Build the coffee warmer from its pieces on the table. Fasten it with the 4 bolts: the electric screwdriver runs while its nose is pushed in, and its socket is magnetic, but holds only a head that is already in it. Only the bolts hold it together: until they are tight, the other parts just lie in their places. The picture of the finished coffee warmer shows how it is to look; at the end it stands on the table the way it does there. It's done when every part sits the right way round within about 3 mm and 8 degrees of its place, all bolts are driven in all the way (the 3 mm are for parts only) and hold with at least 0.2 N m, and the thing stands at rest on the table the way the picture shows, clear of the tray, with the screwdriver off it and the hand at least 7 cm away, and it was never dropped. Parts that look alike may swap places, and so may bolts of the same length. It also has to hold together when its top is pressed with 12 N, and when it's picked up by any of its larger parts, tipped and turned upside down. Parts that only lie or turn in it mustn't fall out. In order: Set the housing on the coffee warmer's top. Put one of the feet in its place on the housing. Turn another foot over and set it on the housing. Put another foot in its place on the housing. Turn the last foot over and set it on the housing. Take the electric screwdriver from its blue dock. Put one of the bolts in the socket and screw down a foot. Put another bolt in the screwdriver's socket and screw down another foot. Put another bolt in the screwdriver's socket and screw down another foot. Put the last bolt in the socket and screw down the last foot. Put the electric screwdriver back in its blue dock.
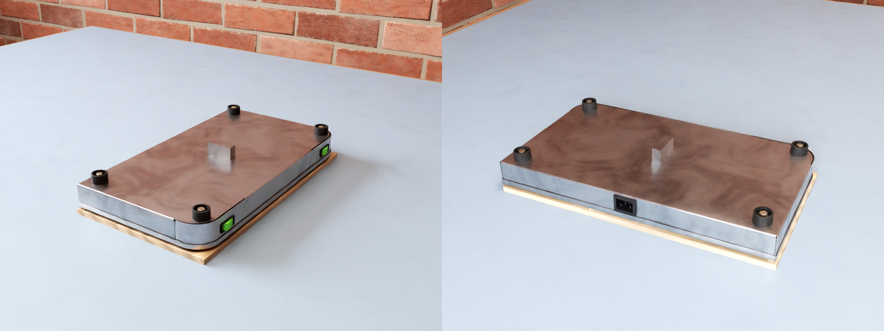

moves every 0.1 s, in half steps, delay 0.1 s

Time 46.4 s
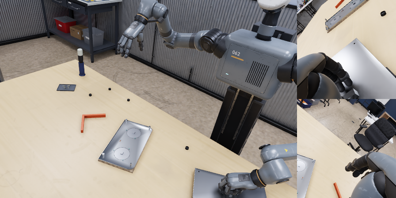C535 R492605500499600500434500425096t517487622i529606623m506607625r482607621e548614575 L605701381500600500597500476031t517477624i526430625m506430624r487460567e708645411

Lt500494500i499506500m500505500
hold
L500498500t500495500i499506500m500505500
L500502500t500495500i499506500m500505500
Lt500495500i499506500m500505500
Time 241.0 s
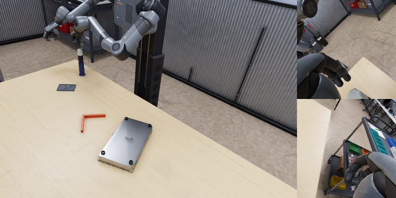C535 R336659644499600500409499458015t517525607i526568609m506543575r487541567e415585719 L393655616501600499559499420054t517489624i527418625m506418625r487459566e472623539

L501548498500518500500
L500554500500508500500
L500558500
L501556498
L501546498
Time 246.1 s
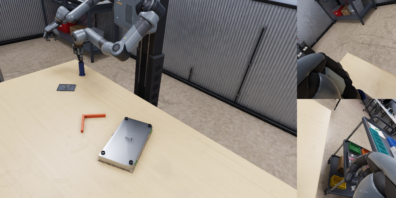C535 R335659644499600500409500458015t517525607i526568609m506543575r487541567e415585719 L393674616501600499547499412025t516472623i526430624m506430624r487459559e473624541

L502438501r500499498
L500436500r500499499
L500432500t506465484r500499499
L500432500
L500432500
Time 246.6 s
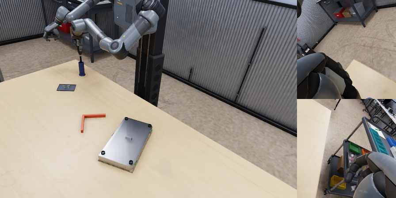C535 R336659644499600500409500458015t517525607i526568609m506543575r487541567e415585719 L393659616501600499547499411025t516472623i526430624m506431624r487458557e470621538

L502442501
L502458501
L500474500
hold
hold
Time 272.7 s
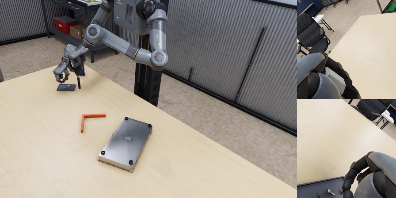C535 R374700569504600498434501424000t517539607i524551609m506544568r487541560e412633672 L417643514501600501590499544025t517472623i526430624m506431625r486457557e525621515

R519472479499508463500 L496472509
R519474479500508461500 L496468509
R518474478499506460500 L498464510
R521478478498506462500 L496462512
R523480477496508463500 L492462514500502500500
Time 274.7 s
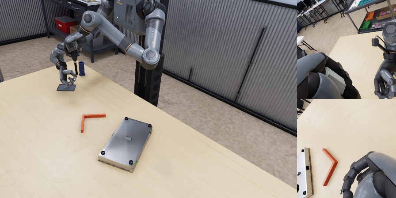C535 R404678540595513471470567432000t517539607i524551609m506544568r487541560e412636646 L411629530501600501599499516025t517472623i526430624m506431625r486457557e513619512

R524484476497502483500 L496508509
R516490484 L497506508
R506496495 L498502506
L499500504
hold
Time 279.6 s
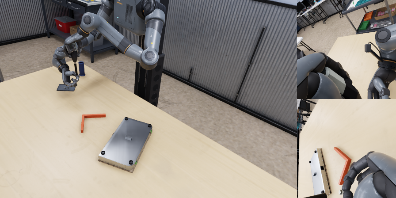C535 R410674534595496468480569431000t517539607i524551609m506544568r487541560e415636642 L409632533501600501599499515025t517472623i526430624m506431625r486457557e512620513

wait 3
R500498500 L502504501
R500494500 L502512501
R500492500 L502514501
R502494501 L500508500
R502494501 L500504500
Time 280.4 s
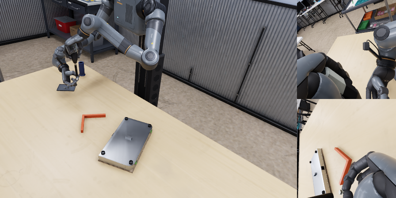C535 R410673533595496468480569431000t517539607i524551609m506544568r487541560e414636642 L409634533501600501599499515025t517472623i526430624m506431625r486457557e513621513

R502494501 L499502502
R500494500
L502498501
L502498501
hold
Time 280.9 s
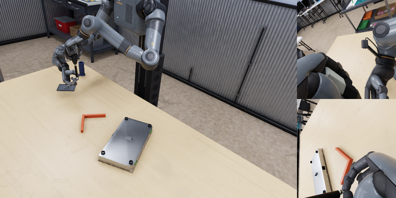C535 R410672533595496468480569431000t517539607i524551609m506544568r487541560e414636643 L409635533501600501599499515025t517472623i526430624m506431625r486457557e514621514

hold
L500498500
L500500500
L501502498
L501502498
L501502498
hold
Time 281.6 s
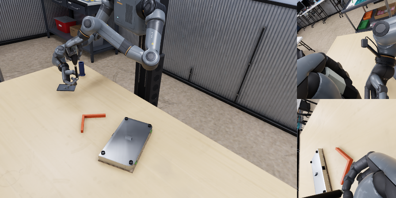C535 R410672533595496468480569431000t517539607i524551609m506544568r487541560e414636643 L409636533501600501599499515025t517472623i526430624m506431625r486457557e514621514

L500500497
hold
hold
R502498501 L501500498
hold
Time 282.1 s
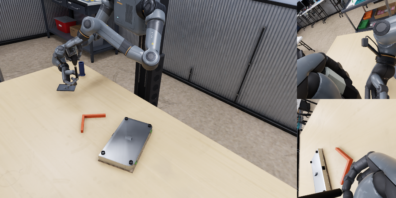C535 R410672533595496468480569431000t517539607i524551609m506544568r487541560e414636643 L409637532501600501599499515025t517472623i526430624m506431625r486457557e514621514

R500500500492500501500
R498500499485500504500
R500500497481502506500
R500498497481502506500
R501498498482500505500
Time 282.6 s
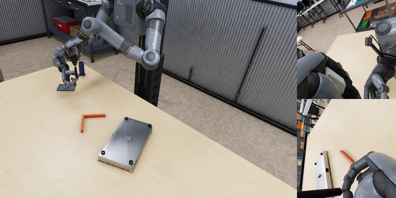C535 R410672533595495468478562425000t517539607i524551609m506544568r487541560e416637643 L409637532501600501599499515025t517472623i526430624m506431625r486457557e514621514

R501500498482500505500e498498496 L500500503
R500500497484500506500
R498498499488500504500e493496500 L500500503
L500496503
R499500502502500501500e488496506 L502492501
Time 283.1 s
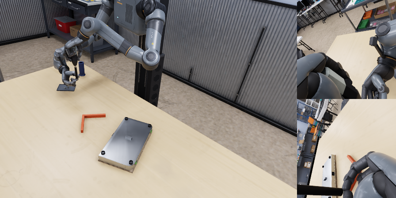C535 R410672532595494469475549416000t517539607i524551609m506544568r487541560e416637642 L409637532501600501599499515025t517472623i526430624m506431625r486457557e514621514

R502500501
L500494500
hold
hold
hold
hold
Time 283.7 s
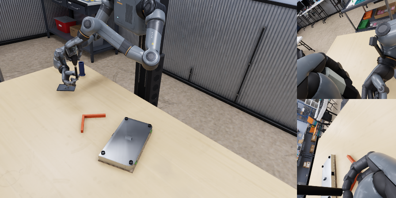C535 R410672532595495469475550417000t517539607i524551609m506544568r487541560e414636642 L409637532501600501599499515025t517472623i526430624m506431625r486457557e514621514

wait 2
Lt505466486
Rt500501500i500498499
Rt500499500i500501500
hold
Rt500498500i500502500
R500500500t500497500i500502500
Rt500496500i500504500
Rt500495500i501507500m500500503r500499503
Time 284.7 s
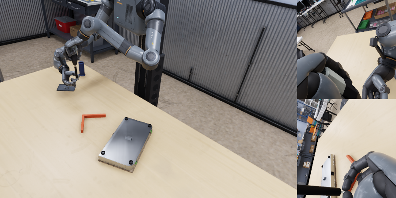C535 R410672533595495469475550417000t517537607i524553609m506544568r487541560e414636642 L409636532501600501599499515025t517472623i526430624m506431625r486457557e514621514

Rt500497500m500500505r500499504
Rm500500505r500499505
hold
Rm500500502r500500502
hold
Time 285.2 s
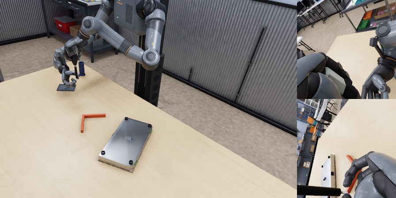C535 R410672532595495469475550417003t517532607i525560609m506543573r487540565e414636642 L409636532501600501599499515025t517472623i526430624m506431625r486457557e514621514

R488504506 L504486498500502500500
R469508513500500503500 L510472492500504500500
R456514521505500513500 L528476473499514502500
R456520528509500526500 L552498451500524500500
R464518531509500533500 L571512437500530500500
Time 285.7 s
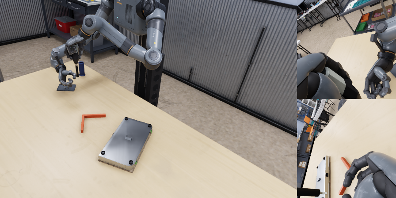C535 R403675536595502468472550418003t517532607i525560609m506543574r487540566e412635642 L413633528501600501600499508025t517472623i526430624m506431625r486457557e517619512

R472516529511500537500 L576514436500532500500
R475514529511500537500 L580516439500532500500
R475516529512500535500 L579516443500532500500
R475516529512500535500 L581516444500532500500
R477514530511500537500 L582516445500532500500
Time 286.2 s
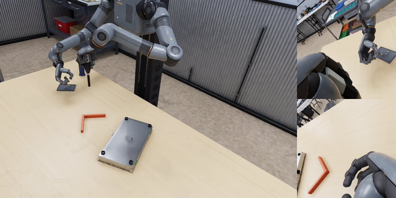C535 R395681543589536471456546423003t517532607i525560609m506543574r487540566e408634652 L434638512500600501598500478025t517472623i526430624m506431625r486457557e541611512

R478516528511500537500 L587516449500532500500
R479516527511500537500 L588514454500532497500
R477516526511500537500 L589514457500532497500e542486520
R479518527511500537500 L589514460501532498500
R479518527511500537500 L593518465501532498500
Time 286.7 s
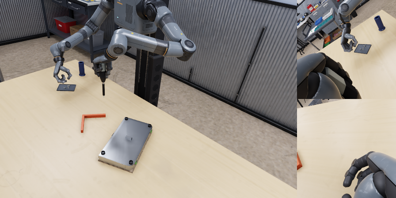C535 R388686551571567476441536427003t517532607i525560609m506543574r487540566e407633661 L457642499499600500587501451025t517472623i526430624m506431625r486457557e557605516

R479520527512502535500t500501500 L593522468500534497500
R480520525512502535500 L588534469500534497500
R480522525511500537500 L582546467500534497500
R480524525511500537500 L568556469500532497500
R481524523511500537500 L556560473501528498500
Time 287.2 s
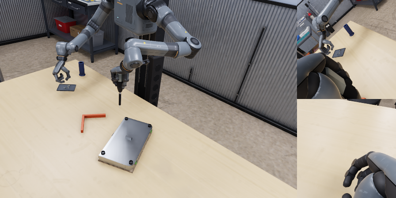C535 R381692558544588484431522431002t517533607i525560609m506543574r487540566e408633666 L480651490499600500568501426025t517472623i526430624m506431625r486457557e565603522

R482524522511500537500 L542550478501522498500
R482526522512500535500 L528532485500516497500
R482528522512500535500 L515516493
R484528523511500537500
R487522518508500530500
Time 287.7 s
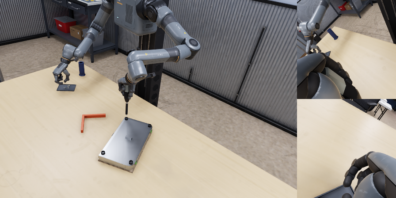C535 R375700564512599494427505432002t517533607i525560609m506543574r487540566e413635669 L488661486500600500556501417025t517472623i526430624m506431625r486457557e564604521

R491518513507500522500
R493510507504500512500
R498504503501500506500 L500498500500502500500
hold
hold
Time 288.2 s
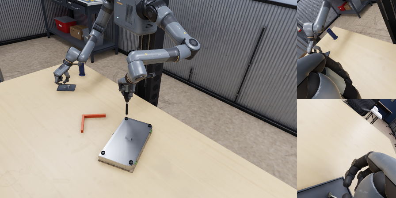C535 R373703567498600498426497432002t517533607i525560609m506543574r487540566e417637669 L488661486500600500556500417025t517472623i526430624m506431625r486457557e564604521

hold
hold
Lt505466486
hold
hold
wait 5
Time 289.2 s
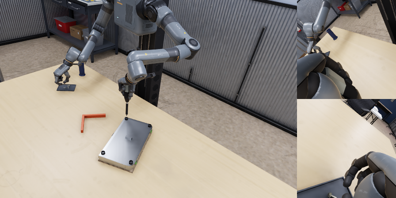C535 R373703567498600498427497432002t517533607i525560609m506543574r487540566e417637669 L488661486500600500555500417025t517472623i526430624m506431625r486457557e564604521

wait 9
L500500500
L501506498
L500512497
L500512497
L498510499
hold
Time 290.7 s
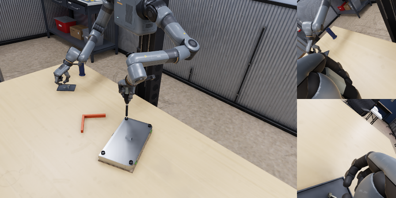C535 R373703567498600498427497432002t517533607i525560609m506543574r487540566e417637669 L488663485500600500555500417025t517472623i526430624m506431625r486457557e563605521

hold
hold
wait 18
Lt504466486
hold
hold
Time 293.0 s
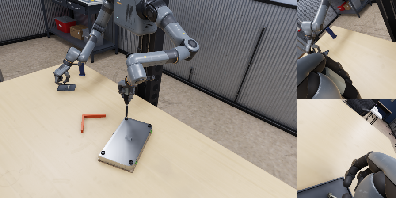C535 R373703567498600498427497432002t517533607i525560609m506543574r487540566e417637669 L488664485500600500555500417025t517472623i526430624m506431625r486457557e563605521

hold
hold
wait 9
L500500500
L502502501
L500502503
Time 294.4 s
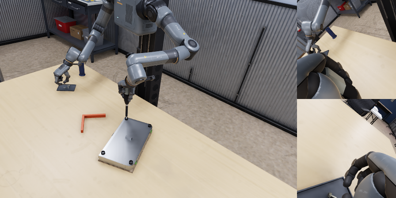C535 R373703567498600498427497432002t517533607i525560609m506543574r487540566e417637669 L488664485500600500555500417025t517472623i526430624m506431625r486457557e563605521

L499502502
L500502500i499520493
L500502500
L500504500
L500504500
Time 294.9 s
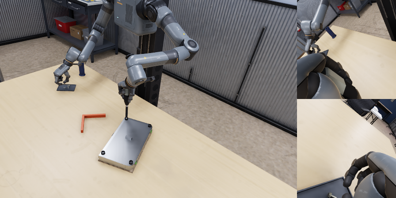C535 R373703567498600498427497432002t517533607i525560609m506543574r487540566e417637669 L488665485500600500555500417025t517472623i526430624m506431625r486457557e562606521

L502504501
L502504501
L502504501
L500498500
hold
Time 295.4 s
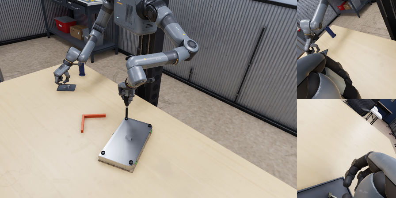C535 R373703567498600498427497432002t517533607i525560609m506543574r487540566e417637669 L488667485500600500555500417025t517472623i526430624m506431625r486457557e562606522

L500498500
hold
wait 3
Lt505466486
L500502500
L499506502
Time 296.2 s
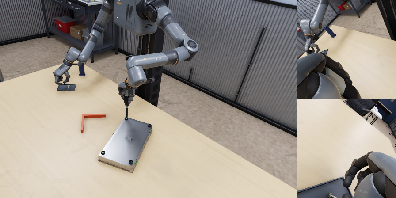C535 R373703567498600498427497432002t517533607i525560609m506543574r487540566e417637669 L488667485500600500555500417025t517472623i526430624m506431625r486457557e562606522

L499508502
L500510500
hold
L500510500
hold
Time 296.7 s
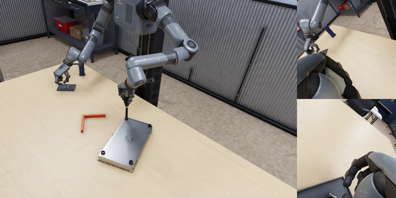C535 R373703567498600498427497432002t517533607i525560609m506543574r487540566e417637669 L488668485500600500555500417025t517472623i526430624m506431624r486457557e562607521

hold
hold
L503508500
hold
hold
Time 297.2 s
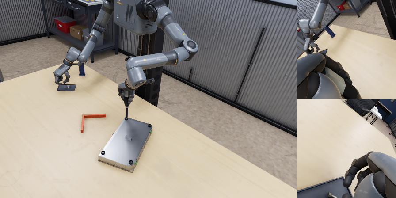C535 R373703567498600498427497432002t517533607i525560609m506543574r487540566e417637669 L488668485500600500555500417025t517472623i526430624m506432624r486457557e562607522

L500508500
hold
hold
hold
hold
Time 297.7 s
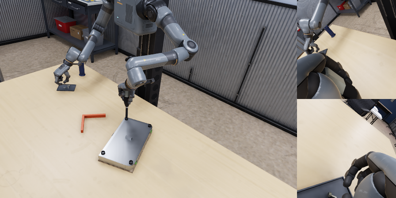C535 R373703567498600498427497432002t517533607i525560609m506543574r487540566e417637669 L488668485500600500555500417025t517472623i526430624m506432624r486457557e562607522

L502508501
hold
L500508500
L500508500
hold
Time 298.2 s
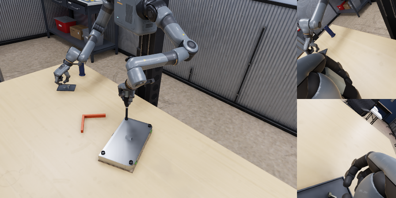C535 R373703567498600498427497432002t517533607i525560609m506543574r487540566e417637669 L488668485500600500555500417025t517472623i526431624m506432624r486457557e562607522

L500508500
hold
hold
L502508501
hold
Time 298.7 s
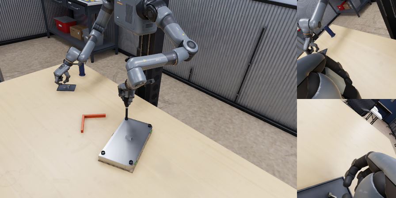C535 R373703567498600498427497432002t517533607i525560609m506543574r487540566e417637669 L488669485500600500555500417025t517472623i526431624m506432624r486457557e562607522

L500508500
hold
hold
L500508500
hold
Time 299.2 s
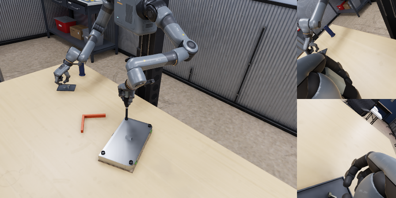C535 R373703567498600498427497432002t517533607i525560609m506543574r487540566e417637669 L488669485500600500555500417025t517472623i526431624m506432624r486457557e562607522

hold
L500508500i499520494
Lt503466486i499520494
L502508501t499466486i499520494
L502508501t494466486
